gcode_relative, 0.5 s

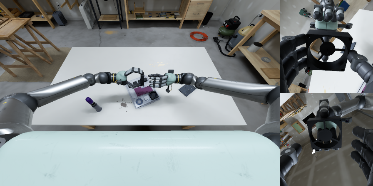R 491 -73 290, 0 100 0, -86 0 50, 83, tips 0 -51 145, 23 50 147, 0 49 147, -23 50 146. L 493 -2 290, -1 -100 -1, -51 1 -86, 63, tips 0 43 145, 23 -38 147, 0 -38 147, -23 -38 147. Base. Head 0 60. Camera 121 -1 755, 50 0 -87, 0 -100 0

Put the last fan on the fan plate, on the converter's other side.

T1 G91 G1 X0.7 Y38.0 Z-0.4 A0.3 B0.3 C-0.2 S83.3
T2 G91 G1 X0.1 Y0.4 Z0.0 A0.0 B0.0 C0.0 S48.6
